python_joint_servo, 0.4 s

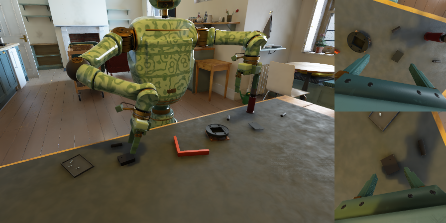R joints 73 53 -88 103 95 -113 12, 458 -346 826, 1 -36 -93, -98 19 -8, 74. L joints 95 52 -87 110 124 -111 93, 466 242 973, 0 0 -100, 0 100 0, 110. Torso joints 310. Base. Camera 1074 -507 1252, -81 42 -41, 46 89 -1
right.servo_j([1.271, 0.920, -1.534, 1.789, 1.651, -1.973, 0.208])
right.gripper.move(0.074)
left.servo_j([1.659, 0.906, -1.526, 1.911, 2.168, -1.932, 1.632])
left.gripper.move(0.110)
torso.move(0.310)
base.move(0.000, 0.000, 0.000)

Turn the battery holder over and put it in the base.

right.servo_j([1.228, 0.931, -1.549, 1.758, 1.556, -1.949, -0.049])
